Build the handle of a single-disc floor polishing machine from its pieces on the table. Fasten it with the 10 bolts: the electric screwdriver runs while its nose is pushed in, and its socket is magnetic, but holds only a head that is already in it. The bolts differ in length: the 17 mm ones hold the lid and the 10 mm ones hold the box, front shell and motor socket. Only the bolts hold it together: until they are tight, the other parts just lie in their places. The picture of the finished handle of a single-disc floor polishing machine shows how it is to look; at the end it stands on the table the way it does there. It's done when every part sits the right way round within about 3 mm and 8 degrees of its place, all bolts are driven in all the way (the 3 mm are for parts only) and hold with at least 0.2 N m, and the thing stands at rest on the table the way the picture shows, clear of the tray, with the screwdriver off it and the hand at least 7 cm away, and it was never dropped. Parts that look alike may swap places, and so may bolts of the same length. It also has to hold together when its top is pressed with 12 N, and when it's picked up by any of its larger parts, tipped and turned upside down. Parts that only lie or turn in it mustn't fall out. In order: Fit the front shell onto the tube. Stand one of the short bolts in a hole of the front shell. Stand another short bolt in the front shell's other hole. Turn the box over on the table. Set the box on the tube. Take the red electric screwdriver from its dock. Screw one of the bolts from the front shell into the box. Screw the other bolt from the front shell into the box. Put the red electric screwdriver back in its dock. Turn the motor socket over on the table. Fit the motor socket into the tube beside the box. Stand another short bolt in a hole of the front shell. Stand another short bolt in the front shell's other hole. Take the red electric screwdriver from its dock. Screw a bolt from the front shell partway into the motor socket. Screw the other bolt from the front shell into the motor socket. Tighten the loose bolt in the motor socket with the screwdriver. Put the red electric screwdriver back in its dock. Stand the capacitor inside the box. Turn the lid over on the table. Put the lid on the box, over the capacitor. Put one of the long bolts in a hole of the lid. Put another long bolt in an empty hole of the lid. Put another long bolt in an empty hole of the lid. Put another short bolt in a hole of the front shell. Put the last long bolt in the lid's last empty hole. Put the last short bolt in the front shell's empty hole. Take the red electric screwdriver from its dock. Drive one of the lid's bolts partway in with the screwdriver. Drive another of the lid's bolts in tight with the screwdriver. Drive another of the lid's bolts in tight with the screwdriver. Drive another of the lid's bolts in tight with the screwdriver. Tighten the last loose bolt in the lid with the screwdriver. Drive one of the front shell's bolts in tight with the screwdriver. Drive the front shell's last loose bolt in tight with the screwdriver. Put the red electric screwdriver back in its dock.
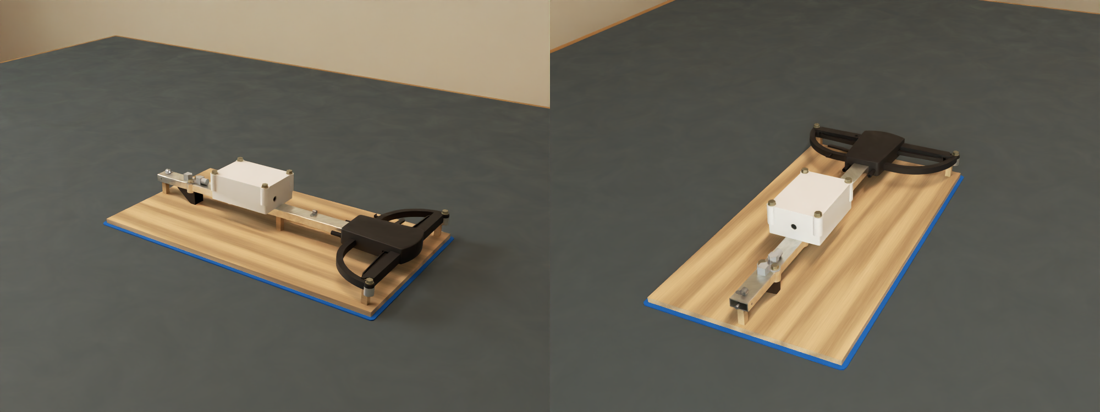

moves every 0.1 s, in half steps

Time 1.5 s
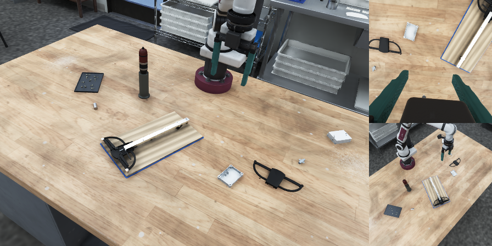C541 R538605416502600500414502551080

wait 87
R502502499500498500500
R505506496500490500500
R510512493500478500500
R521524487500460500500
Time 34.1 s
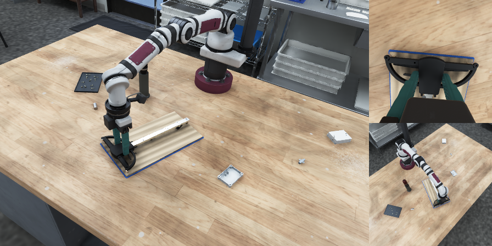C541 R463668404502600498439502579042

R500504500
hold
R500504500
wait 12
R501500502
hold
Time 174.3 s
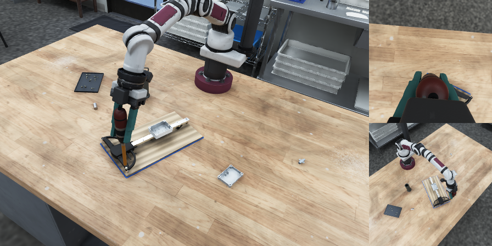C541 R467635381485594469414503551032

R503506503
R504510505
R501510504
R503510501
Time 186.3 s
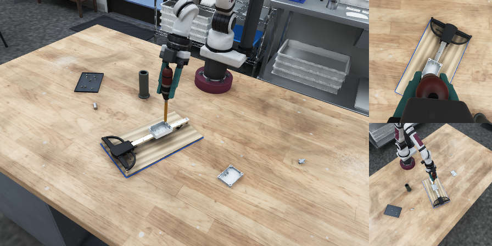C541 R495632428484594469415503552032

R502520506
R500510500
hold
hold
hold
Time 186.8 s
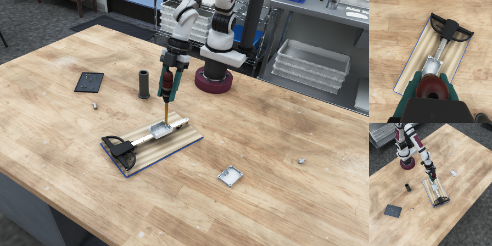C541 R495635429484594469415503552032

hold
hold
hold
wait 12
R500500500
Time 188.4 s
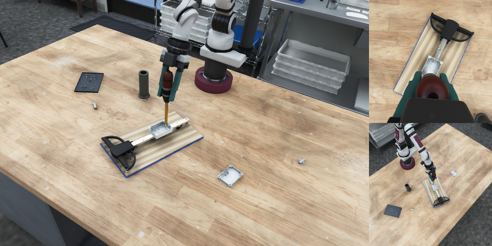C541 R495635429484594469415503552032

hold
R501502502
R501506502
R500506500
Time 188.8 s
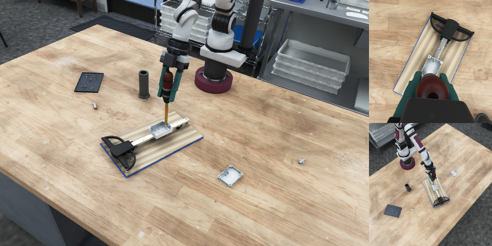C541 R495636429484594469415503552032

R500506500
R500504500
R501504502
R500504500
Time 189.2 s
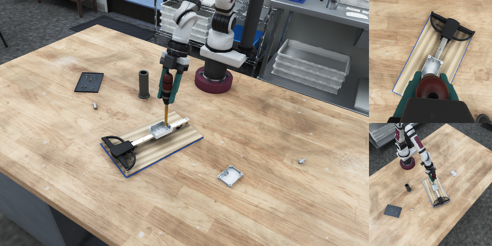C541 R495637429484594469415503552032

R500504500
hold
R500500500
R500500500
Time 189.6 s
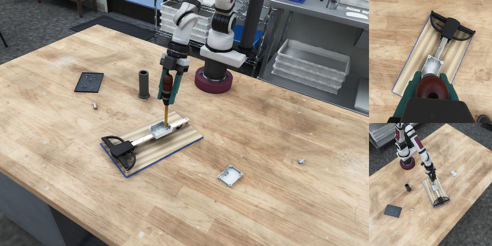C541 R495638429484594469415503552032

R501502502
hold
hold
R500498500
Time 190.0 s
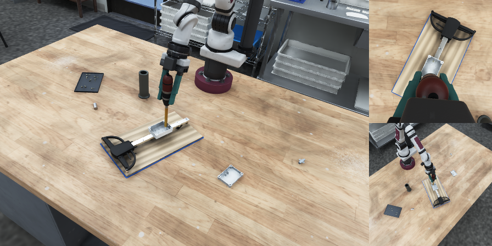C541 R495638429484594469415503552032

hold
hold
hold
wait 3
R501500502
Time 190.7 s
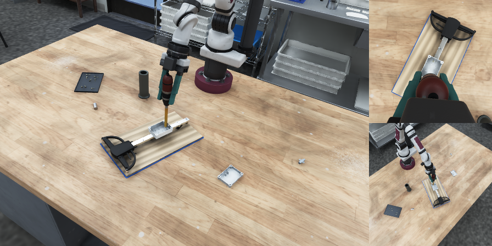C541 R495638429484594469415503552032

R501502502
R500502500
R500502500
R500502500
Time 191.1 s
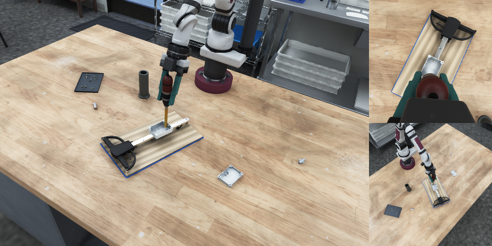C541 R495639429484594469415503552032

R500502500
R500504500
R500506500
R500508500
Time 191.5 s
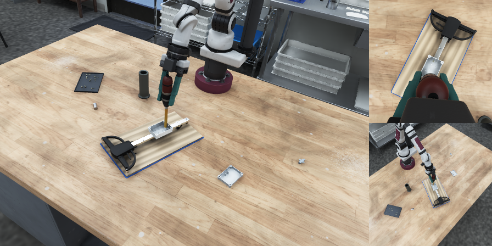C541 R495639429484594469415503552032

R500508500
R501508502
hold
hold
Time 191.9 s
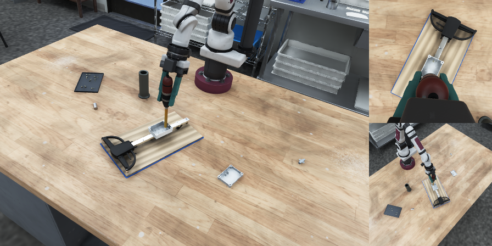C541 R495639429484594469415503552032

R500506500502502499500
hold
hold
hold
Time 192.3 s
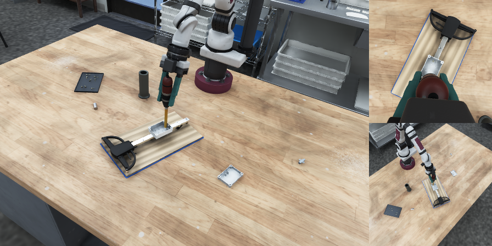C541 R495640429484594470415503553032

hold
hold
hold
hold
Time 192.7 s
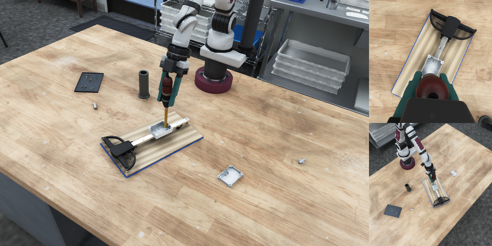C541 R495640429484594470415503553032

hold
hold
hold
hold
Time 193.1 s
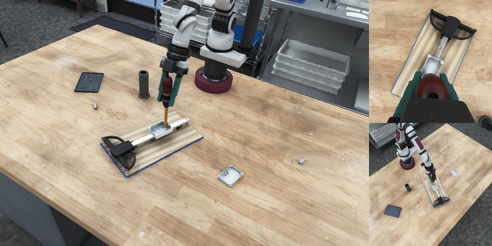C541 R495640429484594470415503553032

hold
hold
hold
hold
